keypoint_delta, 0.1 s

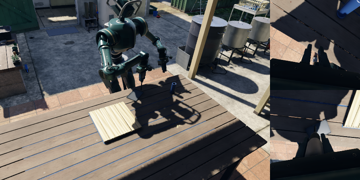R 112 901 1324, 1 100 -1, -66 0 -75, 34. L 345 990 1606, 26 94 -23, -66 0 -75, 20. Base. Camera 1104, 4 61 79, 100 -6 0

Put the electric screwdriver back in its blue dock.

R500499500494501492507501507 L500500500 B509529518
